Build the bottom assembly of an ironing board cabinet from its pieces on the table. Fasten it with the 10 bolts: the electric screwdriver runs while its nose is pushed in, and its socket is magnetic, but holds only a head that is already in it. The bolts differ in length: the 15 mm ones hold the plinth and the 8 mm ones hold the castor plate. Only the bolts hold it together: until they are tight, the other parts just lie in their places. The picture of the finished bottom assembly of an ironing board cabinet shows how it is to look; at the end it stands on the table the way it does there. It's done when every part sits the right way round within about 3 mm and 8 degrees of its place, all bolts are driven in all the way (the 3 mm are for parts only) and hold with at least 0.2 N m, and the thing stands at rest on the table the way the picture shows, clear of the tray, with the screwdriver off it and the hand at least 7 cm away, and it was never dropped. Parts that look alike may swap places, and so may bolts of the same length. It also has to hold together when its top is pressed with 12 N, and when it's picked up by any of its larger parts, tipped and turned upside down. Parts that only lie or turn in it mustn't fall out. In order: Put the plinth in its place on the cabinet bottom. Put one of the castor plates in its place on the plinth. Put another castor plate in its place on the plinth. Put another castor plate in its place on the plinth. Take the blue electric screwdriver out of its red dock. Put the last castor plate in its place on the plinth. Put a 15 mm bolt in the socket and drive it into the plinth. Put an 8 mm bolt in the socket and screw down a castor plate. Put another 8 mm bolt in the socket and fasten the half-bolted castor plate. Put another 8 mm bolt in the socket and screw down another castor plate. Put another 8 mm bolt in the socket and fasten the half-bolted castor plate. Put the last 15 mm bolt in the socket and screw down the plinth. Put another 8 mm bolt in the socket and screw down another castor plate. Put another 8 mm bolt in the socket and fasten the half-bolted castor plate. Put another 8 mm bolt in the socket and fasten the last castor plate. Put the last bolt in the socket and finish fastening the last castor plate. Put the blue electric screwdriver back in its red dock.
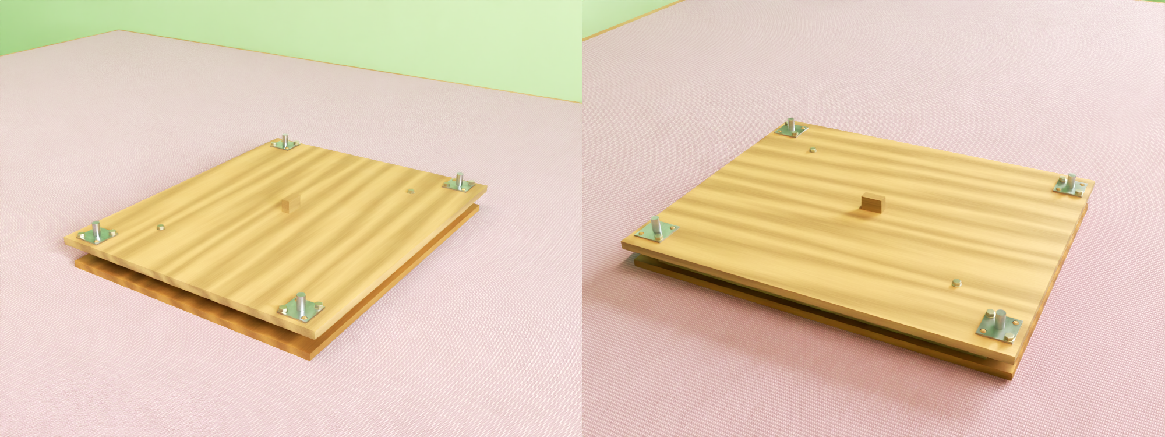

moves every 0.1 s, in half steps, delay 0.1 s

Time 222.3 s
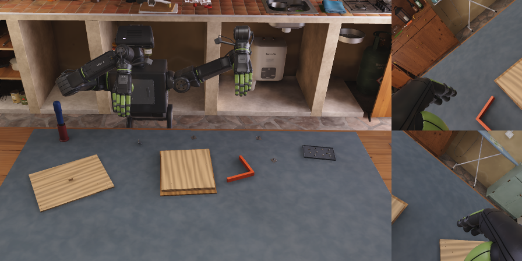C534 R434720616500600500499500400096t515488623i521606624m504606625r487607622l472604602e366708642 L549704632500600500501500600096t515512623i521394624m504394625r487393622l472396602e559706710

R498498501 L498498501
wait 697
R498496501 L497494502
R498488501 L497486502
R497476502e500476500 L498476501e502478499
R497466502e499464498 L498466501e504468500
R498460501e501458497 L497458499e505460501
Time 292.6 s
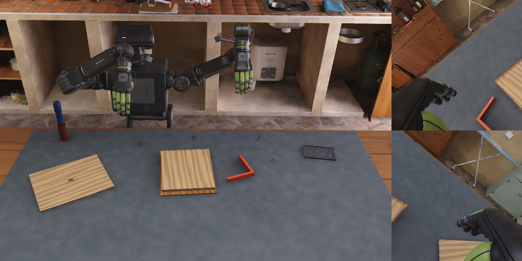C534 R434716616500600500499500400096t515488623i521606624m504606625r487607622l472604602e367705642 L549700632500600500501500600096t515512623i521394624m504394625r487393622l472396602e559704710

R497456499e502454499 L497454499e503456501
R498446501e502446499 L498444501e502448499
R497436502e502438499 L498436504e503440501
R497432502e501432497 L497432502e503434501
R498428501e501426495 L497428502e507430500
